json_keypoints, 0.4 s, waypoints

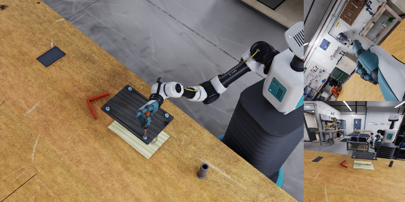R 702 -130 379, 28 96 9, 96 -29 5, 0, tips 54 100 78, 22 32 65, 5 28 62, -11 29 65, -28 37 70. Base. Camera 1193 520 1703, -35 -47 -81, -84 54 5
{"arm": {"points": [668.6, -245.1, 368.3, 692.8, -127.6, 378.8, 712.0, -133.3, 379.8], "thumb": [54.2, 99.8, 78.0], "index": [22.0, 31.8, 64.8], "middle": [4.8, 28.4, 62.2], "ring": [-10.8, 29.2, 64.8], "little": [-27.7, 36.9, 69.7]}, "base": [0.0, 0.0, 0.000]}

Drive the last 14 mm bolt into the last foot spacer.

{"arm": {"points": [668.1, -245.1, 366.5, 692.3, -127.5, 376.3, 711.4, -133.3, 377.4], "thumb": [54.7, 100.0, 78.1], "index": [21.6, 35.0, 61.6], "middle": [4.8, 33.0, 58.1], "ring": [-10.9, 31.3, 60.1], "little": [-27.7, 37.3, 68.1]}, "base": [0.1, 0.0, 0.000]}
